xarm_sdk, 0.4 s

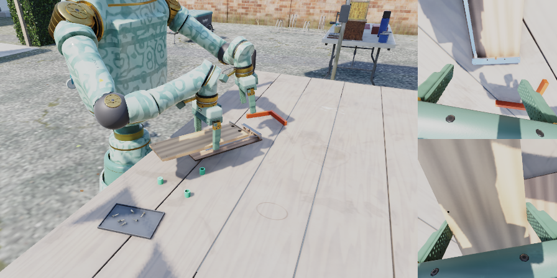R 430 -114 108, 0 -1 -100, -84 55 -1, 103. L 481 136 142, 16 9 -98, -62 78 -2, 97. Base. Camera 813 -886 577, -38 79 -48, 90 44 0
right.set_servo_cartesian([430.1, -114.5, 107.6, -179.7, -0.4, -123.2])
right.set_gripper_position(794)
left.set_servo_cartesian([480.8, 136.0, 141.9, -178.6, 10.4, -141.2])
left.set_gripper_position(747)
base.move(0.0, 0.0, 0.0)

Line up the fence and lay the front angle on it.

right.set_servo_cartesian([415.6, -23.3, 98.2, -179.8, -0.2, -123.0])
right.set_gripper_position(715)
left.set_servo_cartesian([486.4, 169.3, 158.8, -179.7, 14.3, -147.5])
left.set_gripper_position(847)
base.move(0.0, -0.2, 0.0)
